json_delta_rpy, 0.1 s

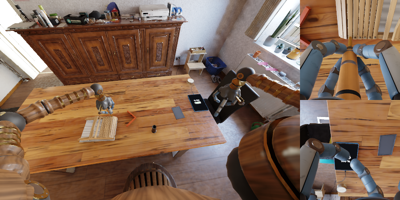R 516 -632 318, 1 -1 -100, 70 71 0, 9, tips 0 -15 163, 146 0 158, 0 14 163, -146 0 158. L 669 283 175, 0 0 -100, -63 78 0, 24, tips 0 22 178, 23 0 178, 0 -22 177, -21 1 177. Base. Camera 105 -15 992, 61 -9 -79, -14 -99 0

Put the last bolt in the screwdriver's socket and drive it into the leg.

{"left": {"grip": 0.05}}
